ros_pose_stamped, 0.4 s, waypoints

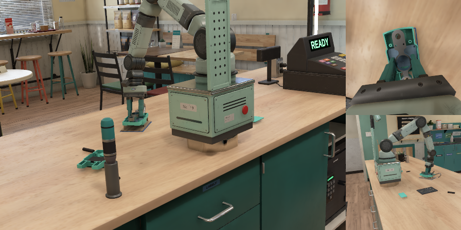R 427 4 58, -13 18 -98, 85 53 -1, 40. Camera -1038 1251 552, 68 -69 -26, -72 -69 -5
pose: {position: {x: 0.4266, y: 0.0038, z: 0.0583}, orientation: {x: -0.482, y: -0.869, z: -0.047, w: 0.099}}
gripper: {position: 0.0404}

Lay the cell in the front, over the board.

pose: {position: {x: 0.4259, y: 0.0036, z: 0.0524}, orientation: {x: -0.482, y: -0.869, z: -0.047, w: 0.099}}
gripper: {position: 0.0305}
